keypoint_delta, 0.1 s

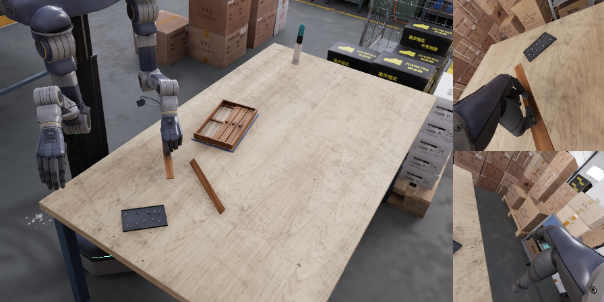R -430 894 964, 6 97 -24, 25 -24 -94, 96, tips 15 -12 123, 21 106 124, 4 106 125, -13 107 122, -28 104 102. L -152 1037 1281, 0 100 1, -19 -1 98, 5, tips 17 -33 106, 18 -62 107, 7 -44 66, -10 -41 59, -21 -40 53. Base. Camera 1115, 4 62 78, 100 -7 0

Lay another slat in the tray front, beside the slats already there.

R500500500 L521499509498499495502499507t501498499i500503499m500500500r500500500l500500500 B500500500
